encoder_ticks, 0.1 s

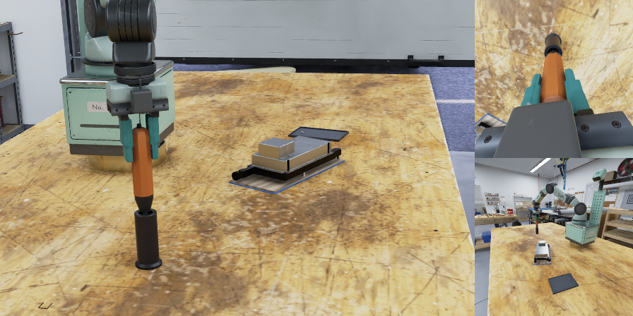R joints 53 53 -24 74 23 58 -21, 237 -577 207, 1 0 -100, -86 -50 0, 32. Camera 637 -1728 570, -19 94 -30, 98 19 -2
2655,2649,1777,2890,2306,2702,1809,32

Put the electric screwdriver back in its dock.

2656,2654,1779,2887,2307,2700,1809,0
